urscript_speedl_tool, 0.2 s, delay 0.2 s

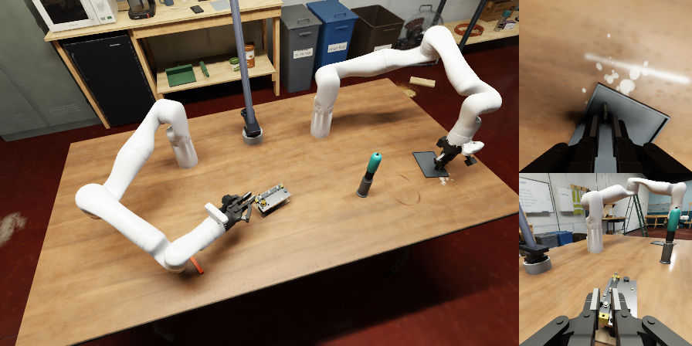R -83 797 560, 65 13 75, 75 4 -66, 13. L 717 892 769, 0 100 0, -89 0 -46, 14. Camera 923, -4 76 65, 100 5 0

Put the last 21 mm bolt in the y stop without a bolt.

speedl(in_tool([0.000, 0.000, 0.000, 0.00, 0.00, 0.00]), a=5) # right
rq_move(215) # right
speedl(in_tool([-0.004, -0.004, 0.012, 0.00, 0.00, 0.00]), a=5) # left
rq_move(213) # left
